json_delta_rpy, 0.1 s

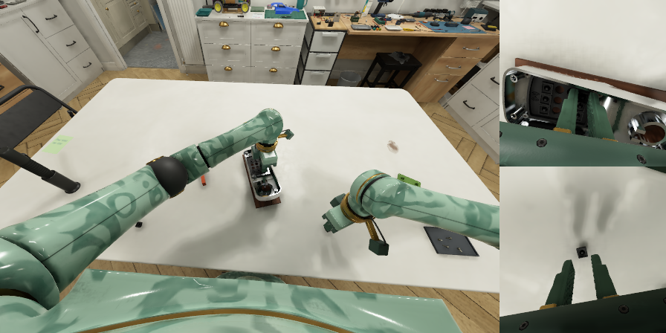R 313 -229 812, 0 0 -100, -46 89 0, 24. L 516 -21 793, 0 0 -100, -96 -29 0, 14. Base. Camera 158 5 1311, 57 4 -82, 7 -100 0

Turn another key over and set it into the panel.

{"left": {"position": {"x": -0.4, "y": -0.9, "z": 1.3}, "grip": 0.09}}
